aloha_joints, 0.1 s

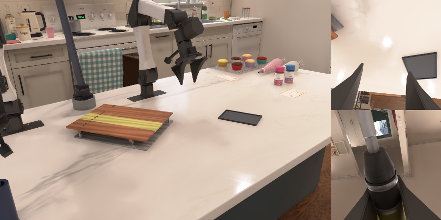R joints -12 15 112 -38 88 0, 614 -414 985, 98 -17 2, 17 98 0, 31. L joints -3 -10 112 52 86 -10, 353 307 896, 44 -6 -90, 14 99 1, 60. Camera 1176 -420 1209, -75 55 -37, 60 80 -3
[-0.044, -0.182, 1.955, 0.913, 1.493, -0.172, 0.80, -0.216, 0.258, 1.951, -0.663, 1.529, 0.000, 0.42]

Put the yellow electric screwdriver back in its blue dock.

[-0.044, -0.182, 1.955, 0.913, 1.493, -0.172, 0.80, -0.216, 0.289, 2.001, -0.743, 1.529, 0.000, 0.29]
